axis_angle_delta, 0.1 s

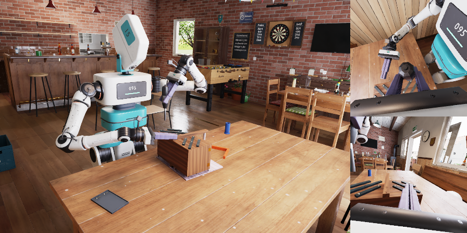R 507 32 986, 42 90 -11, 91 -42 0, 2. L 351 78 1144, -8 -55 -83, -99 15 0, 34. Base. Camera 1385 -744 1457, -72 63 -30, 65 76 4

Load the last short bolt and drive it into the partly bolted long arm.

right position: 0.0 0.0 0.0; gripper: 0.0
left position: 4.7 -1.4 0.1; rotation: -0.05 -0.06 1.00 7.0; gripper: 2.4
base: 0.0 0.0 0.0
